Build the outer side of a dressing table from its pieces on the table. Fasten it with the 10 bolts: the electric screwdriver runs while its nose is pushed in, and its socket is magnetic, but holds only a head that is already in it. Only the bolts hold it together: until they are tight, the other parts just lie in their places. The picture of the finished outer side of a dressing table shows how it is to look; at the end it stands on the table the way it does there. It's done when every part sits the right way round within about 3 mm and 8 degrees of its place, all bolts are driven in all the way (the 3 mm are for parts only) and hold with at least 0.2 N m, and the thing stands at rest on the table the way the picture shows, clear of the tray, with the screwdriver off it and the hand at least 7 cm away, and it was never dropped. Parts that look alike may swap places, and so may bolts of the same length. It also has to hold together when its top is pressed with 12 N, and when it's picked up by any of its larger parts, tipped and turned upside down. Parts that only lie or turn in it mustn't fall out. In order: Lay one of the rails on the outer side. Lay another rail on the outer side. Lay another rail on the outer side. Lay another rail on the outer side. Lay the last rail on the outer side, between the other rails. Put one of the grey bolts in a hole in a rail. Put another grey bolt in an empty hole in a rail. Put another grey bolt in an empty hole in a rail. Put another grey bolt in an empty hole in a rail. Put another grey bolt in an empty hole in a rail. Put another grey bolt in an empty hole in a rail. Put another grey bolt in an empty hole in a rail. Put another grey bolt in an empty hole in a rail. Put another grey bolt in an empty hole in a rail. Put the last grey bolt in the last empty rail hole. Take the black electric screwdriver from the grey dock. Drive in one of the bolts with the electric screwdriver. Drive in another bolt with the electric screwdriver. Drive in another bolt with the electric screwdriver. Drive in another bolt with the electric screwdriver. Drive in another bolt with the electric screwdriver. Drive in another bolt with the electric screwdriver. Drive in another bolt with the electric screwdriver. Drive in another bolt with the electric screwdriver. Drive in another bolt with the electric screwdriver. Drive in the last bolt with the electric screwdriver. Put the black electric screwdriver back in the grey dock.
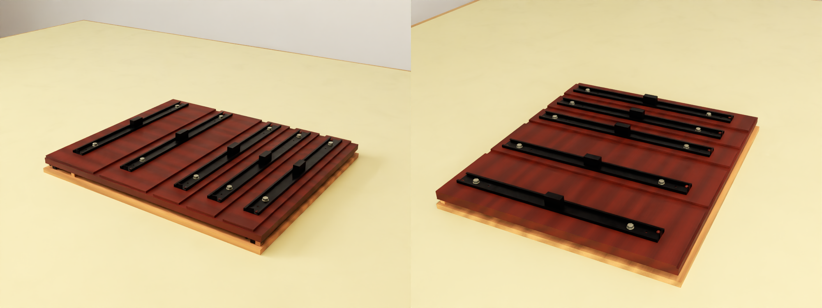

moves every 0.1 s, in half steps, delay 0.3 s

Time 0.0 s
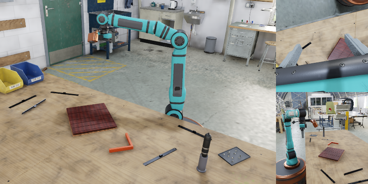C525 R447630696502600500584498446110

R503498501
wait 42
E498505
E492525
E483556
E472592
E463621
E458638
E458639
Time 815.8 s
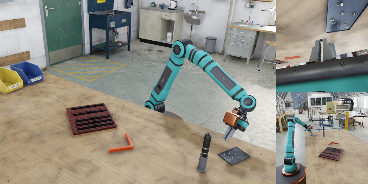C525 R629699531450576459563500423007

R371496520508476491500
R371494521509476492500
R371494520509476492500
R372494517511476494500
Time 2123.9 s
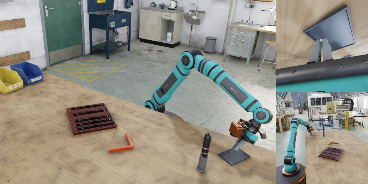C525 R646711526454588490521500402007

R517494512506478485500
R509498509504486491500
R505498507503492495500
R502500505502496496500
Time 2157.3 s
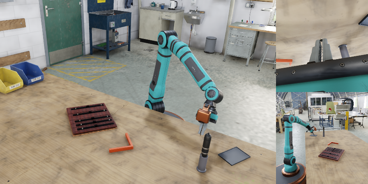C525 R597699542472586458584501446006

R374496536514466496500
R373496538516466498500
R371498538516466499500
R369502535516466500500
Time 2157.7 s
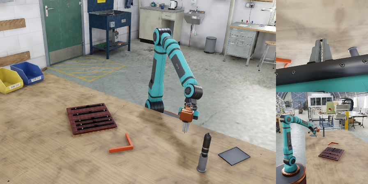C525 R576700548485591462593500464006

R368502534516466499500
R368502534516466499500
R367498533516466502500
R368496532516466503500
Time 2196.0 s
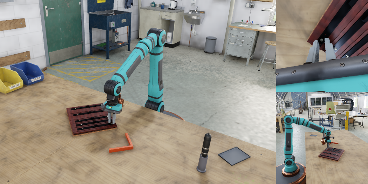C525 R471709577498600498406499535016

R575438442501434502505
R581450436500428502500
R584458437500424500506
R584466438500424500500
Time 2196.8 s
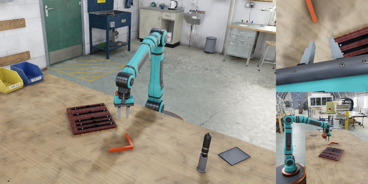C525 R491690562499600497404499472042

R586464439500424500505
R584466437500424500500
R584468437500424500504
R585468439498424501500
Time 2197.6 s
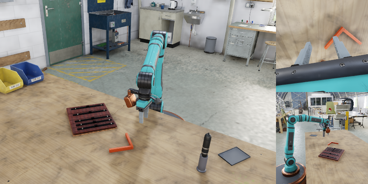C525 R520679541501600499463499407058

R587470442500424500500
R587470442498424500500
R587466439498424502505
R587464440500424502500
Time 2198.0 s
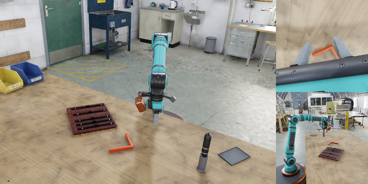C525 R535674530501600500508500400058

R587464439499424502497
R584466442500424500500
R580464445499424502500
R580462445499424502500
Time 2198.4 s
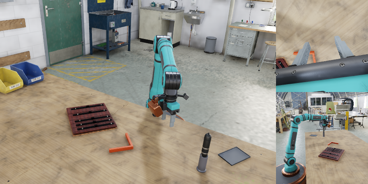C525 R548670521501600500546499411063

R585462442499424501500
R587464440498426501500
R590466440500424500500
R588464441498424501500
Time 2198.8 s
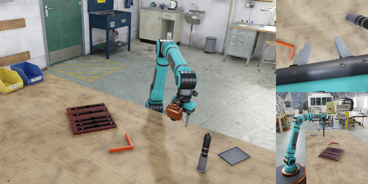C525 R563663510500600501583500445060

R584464442498424501500
R577468444498430500500
R570476448500436500500
R557486462500450500500
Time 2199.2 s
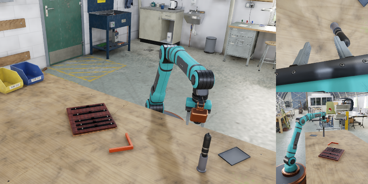C525 R577658500500600500598501481060

R541496475500464500500
R523502486498480500500
R510506494
R502510499
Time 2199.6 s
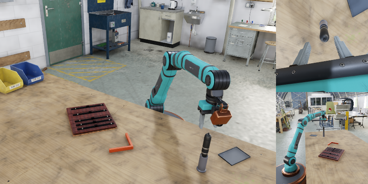C525 R590654490499600500597501522060

R500508500
hold
hold
R499498504
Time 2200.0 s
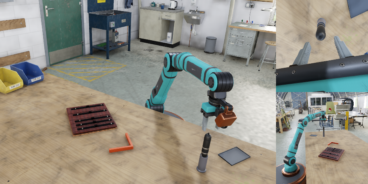C525 R592656488499600500596501528060

hold
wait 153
R499498502500498500503
R497512503
R492532506500500500494
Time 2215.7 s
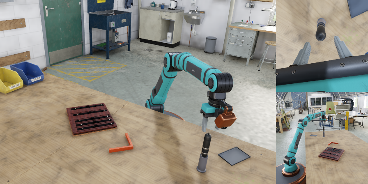C525 R592656488500600500596501528060

R490554505
R493570504
R496578501
R498578501
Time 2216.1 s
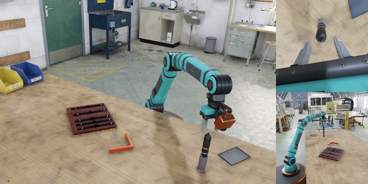C525 R591660489500600500596500529058

R499566502
R499552504500500500503
R501532504
hold
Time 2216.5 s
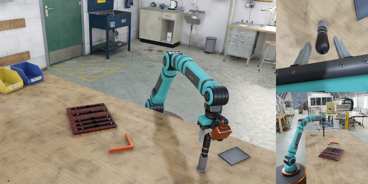C525 R591673488500600500596500528058

R499502502498500499496
R499496502498500499460
R499496502500500500460
R499496502500500500464
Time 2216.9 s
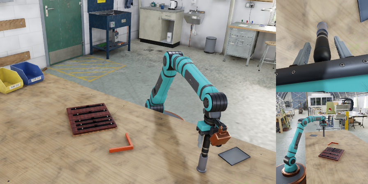C525 R591679489499600500596500528061

hold
hold
hold
hold
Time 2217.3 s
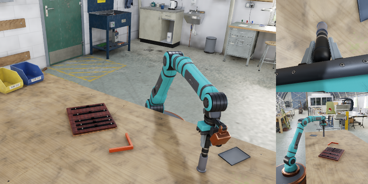C525 R591679489500600500596500528033

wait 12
R498492501
R498474501
R496446499
R499412502
R503386505
R500372506
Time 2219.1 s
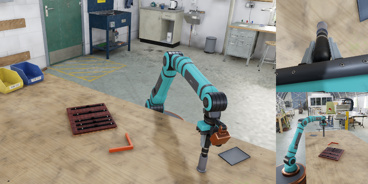C525 R591678488500600500596500528033

R493370508
R469384520
R442406535498498499500
R412438551
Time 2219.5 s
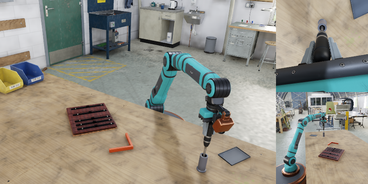C525 R591662488500600500596500528033

R394466562496498499500
R386490566
R385502567496498499500
R389506568
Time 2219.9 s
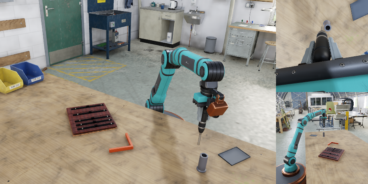C525 R581645494500600499596500529033

R392508571496498499500
R392508571
R388508569496498499500
R384512568
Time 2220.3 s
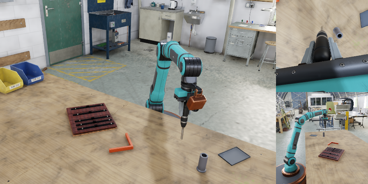C525 R564646504501600497595500530033

R384514568496498499500
R385516568
R388514566
R388514566498498499500
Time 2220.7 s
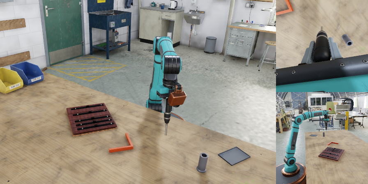C525 R543649516503600495595499531033

R385512567
R382514570496498499500
R382514574496498501500
R384516572
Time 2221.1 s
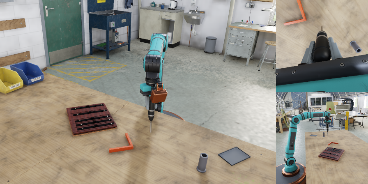C525 R524653527504600494595498532033

R387514571497498501500
R384516565498498499500
R382516564496498499500
R380514568
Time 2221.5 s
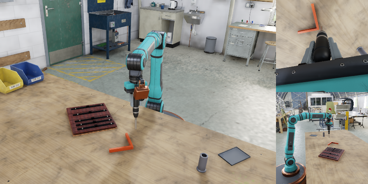C525 R504656539504600492594499533033

R381514570
R384512568498498499500
R389514566498498499500
R390514566496498499500
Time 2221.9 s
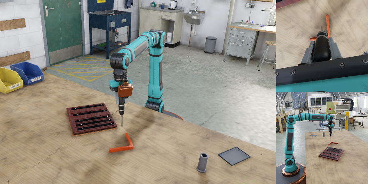C525 R484659550506599490594498534033

R390514566
R387514567497498501500
R387516567497498501500
R386518568498498499500
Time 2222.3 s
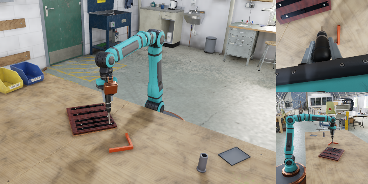C525 R465662561507599488594497535033

R386516568498498499500
R385518565498498499500
R390518562
R399516559498500499500
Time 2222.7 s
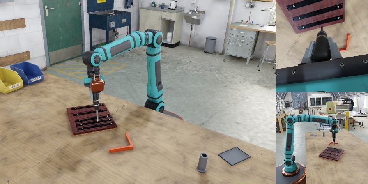C525 R448665571508599487593497536033

R412514553498500499500
R434510541
R457508528497498501500
R479508515
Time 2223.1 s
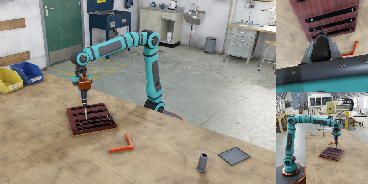C525 R428669582509598485593497537033

R493508506
R499506502
R503502499
hold
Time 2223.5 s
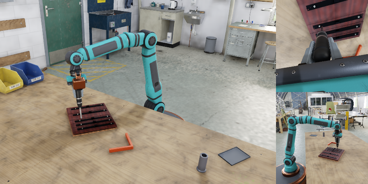C525 R420671587510598484593497538033

hold
hold
R502496501
hold
hold
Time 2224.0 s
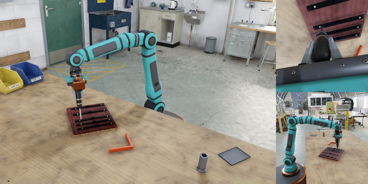C525 R420673587509598484593497538033

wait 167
R496498498500502500500
R490502498
R488502497
hold
hold
hold
hold
